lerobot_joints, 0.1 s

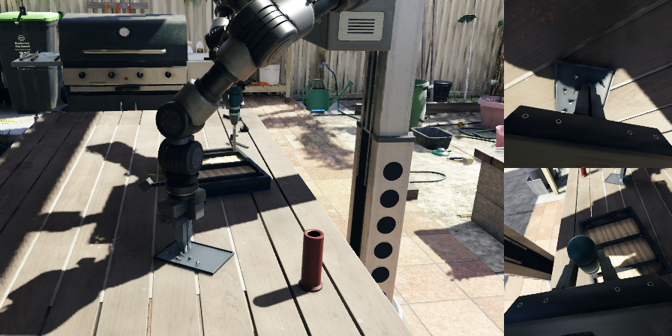R joints 79 45 -124 120 -15 5 -130, 350 -104 200, -15 76 -63, 98 20 0, 36. L joints 70 44 -123 65 -41 5 -98, 499 480 15, 0 0 -100, -58 -81 0, 2. Torso joints 859. Base. Camera 453 1439 543, -10 -93 -34, -99 10 2
{"right_j1.pos": 79.5, "right_j2.pos": 44.8, "right_j3.pos": -124.0, "right_j4.pos": 120.2, "right_j5.pos": -14.6, "right_j6.pos": 4.8, "right_j7.pos": -130.2, "right_grip.pos": 33, "left_j1.pos": 70.4, "left_j2.pos": 43.9, "left_j3.pos": -123.3, "left_j4.pos": 64.5, "left_j5.pos": -41.4, "left_j6.pos": 5.0, "left_j7.pos": -98.4, "left_grip.pos": 2, "t1.pos": 858.9, "forward.pos": 0.0, "left.pos": 0.0, "turn_left.pos": 0.0}

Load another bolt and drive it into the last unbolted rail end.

{"right_j1.pos": 79.4, "right_j2.pos": 44.9, "right_j3.pos": -124.0, "right_j4.pos": 120.4, "right_j5.pos": -14.6, "right_j6.pos": 4.6, "right_j7.pos": -130.3, "right_grip.pos": 0, "left_j1.pos": 71.0, "left_j2.pos": 44.3, "left_j3.pos": -123.2, "left_j4.pos": 65.5, "left_j5.pos": -41.9, "left_j6.pos": 4.6, "left_j7.pos": -98.2, "left_grip.pos": 4, "t1.pos": 859.0, "forward.pos": 0.0, "left.pos": 0.0, "turn_left.pos": 0.0}
